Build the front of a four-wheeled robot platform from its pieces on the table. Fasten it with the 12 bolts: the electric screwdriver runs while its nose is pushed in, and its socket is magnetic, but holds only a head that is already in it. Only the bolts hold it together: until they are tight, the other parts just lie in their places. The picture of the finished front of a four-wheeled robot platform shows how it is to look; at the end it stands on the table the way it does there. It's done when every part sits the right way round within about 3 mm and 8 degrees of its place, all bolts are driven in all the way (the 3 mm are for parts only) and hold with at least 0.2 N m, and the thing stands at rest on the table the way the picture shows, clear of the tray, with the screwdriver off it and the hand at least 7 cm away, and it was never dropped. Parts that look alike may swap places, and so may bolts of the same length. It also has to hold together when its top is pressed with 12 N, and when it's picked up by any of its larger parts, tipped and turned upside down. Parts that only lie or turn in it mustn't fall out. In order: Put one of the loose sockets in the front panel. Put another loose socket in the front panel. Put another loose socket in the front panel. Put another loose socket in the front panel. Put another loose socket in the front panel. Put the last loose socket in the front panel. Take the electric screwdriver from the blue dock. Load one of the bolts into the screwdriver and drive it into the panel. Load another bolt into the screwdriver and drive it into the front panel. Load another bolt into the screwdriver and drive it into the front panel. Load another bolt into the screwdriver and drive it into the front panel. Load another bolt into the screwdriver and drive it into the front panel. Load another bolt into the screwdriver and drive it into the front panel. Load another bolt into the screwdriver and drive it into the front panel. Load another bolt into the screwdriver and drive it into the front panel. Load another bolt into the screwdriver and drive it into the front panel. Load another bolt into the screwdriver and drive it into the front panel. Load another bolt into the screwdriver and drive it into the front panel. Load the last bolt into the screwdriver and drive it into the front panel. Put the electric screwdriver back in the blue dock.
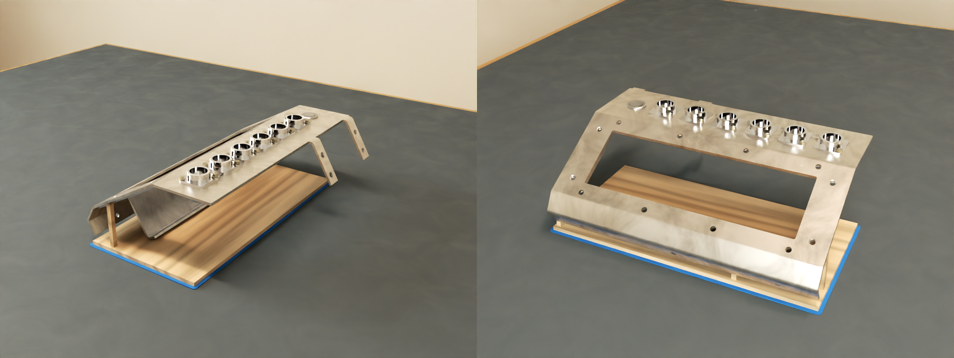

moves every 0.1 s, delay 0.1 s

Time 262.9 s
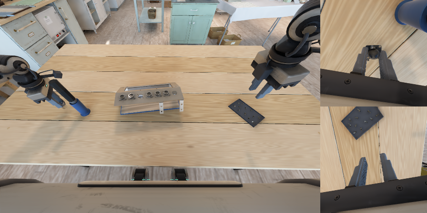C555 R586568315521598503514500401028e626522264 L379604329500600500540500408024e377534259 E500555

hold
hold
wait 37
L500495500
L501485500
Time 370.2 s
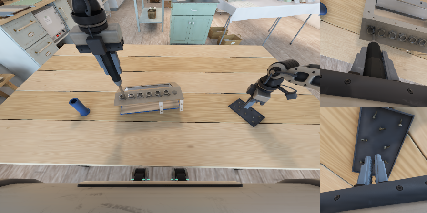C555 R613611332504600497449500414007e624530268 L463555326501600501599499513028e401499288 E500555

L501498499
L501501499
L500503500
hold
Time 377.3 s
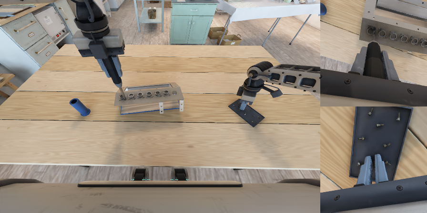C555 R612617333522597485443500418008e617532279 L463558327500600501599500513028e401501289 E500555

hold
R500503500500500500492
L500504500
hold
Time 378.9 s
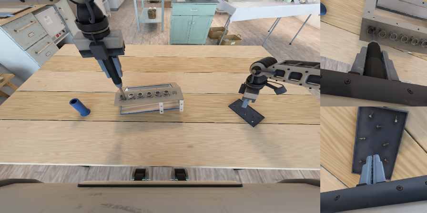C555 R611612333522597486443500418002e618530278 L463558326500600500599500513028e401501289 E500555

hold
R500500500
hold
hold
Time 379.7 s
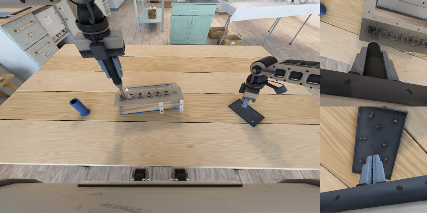C555 R611612333522597485443500418002e619530278 L463559326500600500599500513028e401501289 E500555

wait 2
L500502500
L500500500
L500499500
L500499500
hold
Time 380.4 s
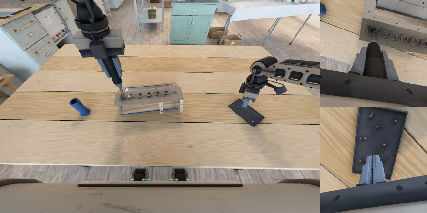C555 R611612333522597485443500418002e619530277 L463558326500600500599500513028e401501289 E500555

hold
hold
hold
hold
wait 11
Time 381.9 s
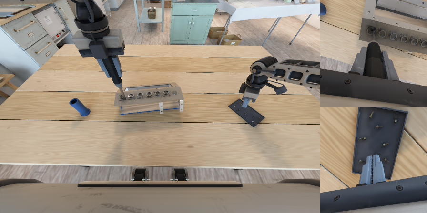C555 R611612333522597485443500418002e619530277 L463558326500600500599500513028e401501289 E500555

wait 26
R499497500 L500497500
R497490499500500501500 L500491500500499500500
R491486495500499504500 L502484499500498500500
R480491489499496509500 L507483497500497500500
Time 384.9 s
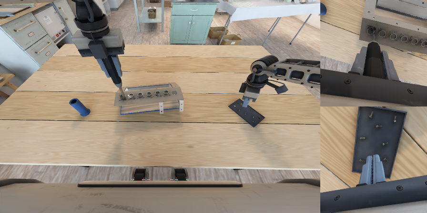C555 R610609332520597485443500418002e620529276 L463556326500600500599500514028e401500288 E500555

R469500484498493516500 L515488493500496500500
R461505480499491522500 L527494490500495500500
R458505478500490525500 L538498485500494500500e525488511
R457504476501489527500 L545499481500492500500
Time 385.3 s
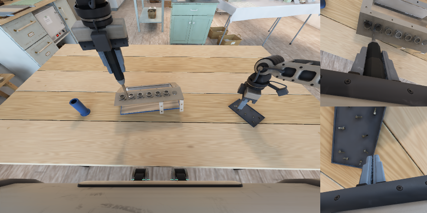C555 R599609326502599485452487413002e622529271 L469552324500600500598500519028e405497290 E500555

R458504477502489528500 L548499480500490500500
R459503479504489529500 L550499480500489500500
R459502479506489529500 L550500480500488500500
R459502479507490529500 L549500479500488500500
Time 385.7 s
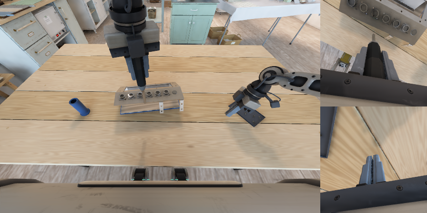C555 R581610317465593485475475406002e626531263 L489551316500600500594500533028e420491296 E500555

R459501480509491528500 L549500479500488499500
R459501479510492528500e502506491 L549500479500489499500
R459500479511493527500 L548500479500489500500
R460501480511494525500 L548500478500489500500
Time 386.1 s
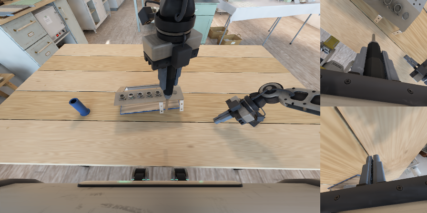C555 R561610306429569488500484401002e628535257 L513552306500600500586500550028e445487300 E500555

R461501481510496522500 L545505480500489500500
R464501485508497518500 L539518484500489499500
R468502488506498512500 L528529489500490499500
R471501491503499506500 L514533494500493499500
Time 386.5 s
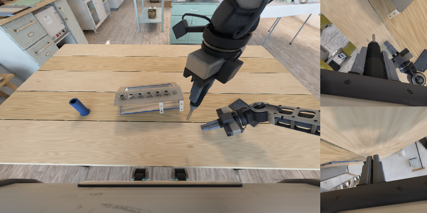C555 R545611299412547491509498400002e626542257 L531557298500600500577500564028e462489299 E500555

R475500494 L503530498500495500500
R479500497 L499522500
R484500498 L500514500500499500500
L500510500
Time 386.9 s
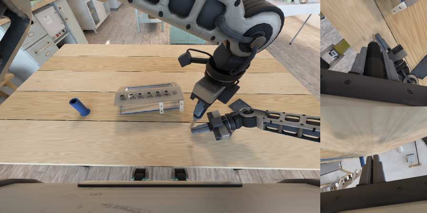C555 R536611297411544492509500400002e625544259 L533568297499600500573501569028e465492300 E500555

L499508500
L499504500
hold
L500499500
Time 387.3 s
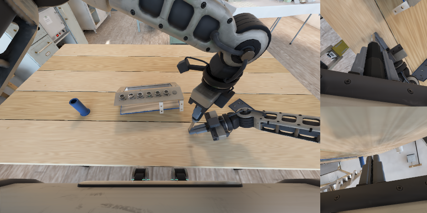C555 R534611297411544492509500400002e625545260 L533572297500600500572500569028e465494300 E500555

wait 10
L500501500
L500503500
L501504500
L501504500
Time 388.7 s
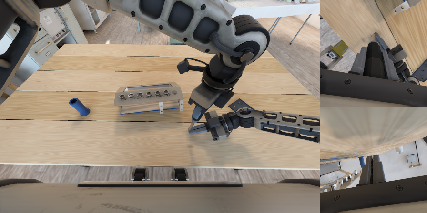C555 R534611297411544492509500400002e625545260 L533573297499600500572500569028e465494300 E500555

L500503501
hold
L499500500
hold
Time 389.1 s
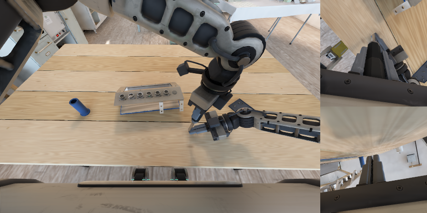C555 R534611297411544492509500400002e625545260 L533574297499600500572500569028e466495301 E500555

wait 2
L501499500
hold
L500499500
hold
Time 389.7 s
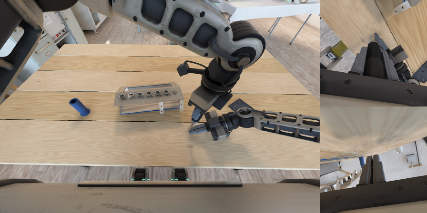C555 R534611297411544492509500400002e625545260 L533574297499600500572500569028e466495301 E500555

L499500500
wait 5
L500499500
L501498499
L501497499
L501498499
R500500500 L501500500
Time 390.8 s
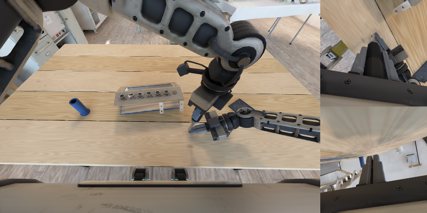C555 R534611297411544492509500400002e625545260 L533574297499600500572501569028e466495301 E500555

hold
L500500501
L499500500
hold
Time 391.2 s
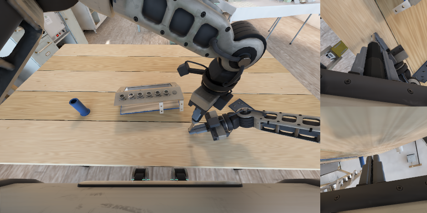C555 R534611297411544492509500400002e625545260 L534574297499600500572500569028e466495301 E500555

L500500500
L501500500
L500500500
hold
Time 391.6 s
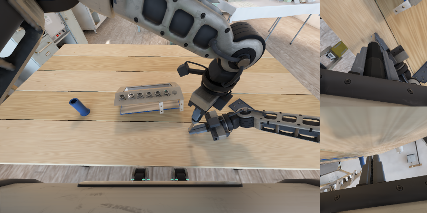C555 R534611297411544492509500400002e625545260 L533575297499600500572501569028e466495301 E500555

hold
hold
hold
L500499500
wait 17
R500500500500500500514
R500500500500500500512
hold
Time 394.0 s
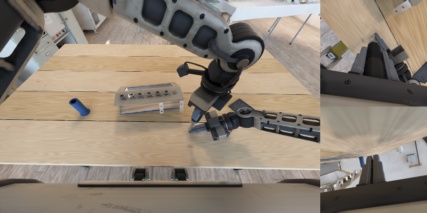C555 R534611297411544492509500400013e625545260 L533575297499600500572500569028e466495301 E500555

hold
hold
R506500500 L500496499
R516500501500500500495 L500491499
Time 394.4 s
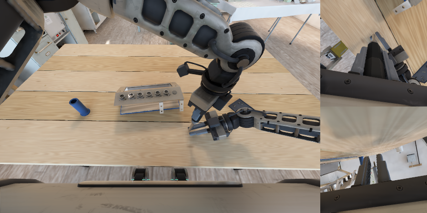C555 R534611297411544492509500400014e625544259 L533575297499600500572500569028e466495301 E500555

R526499503499501499500 L500484500500501500500
R532498505497501498500 L500479500500503500500
R534498508491505494500 L500471501500504500500
R533498510484509489500 L499463502500506500500
